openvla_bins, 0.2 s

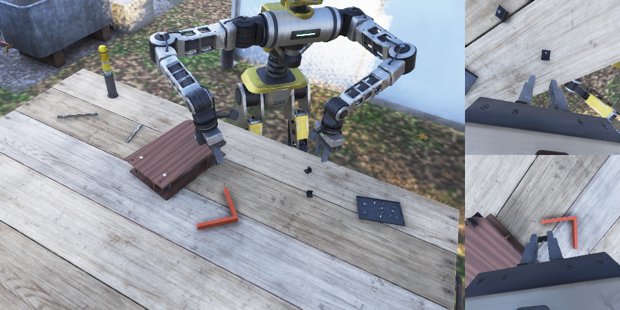R -45 4 1080, 23 73 64, 38 54 -75, 19. L 322 1 1246, -5 71 70, -39 -66 64, 30. Base. Camera 921, 6 -71 -70

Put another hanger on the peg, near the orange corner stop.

104 132 125 137 151 162 30 128 128 128 128 128 128 69 128 128 128
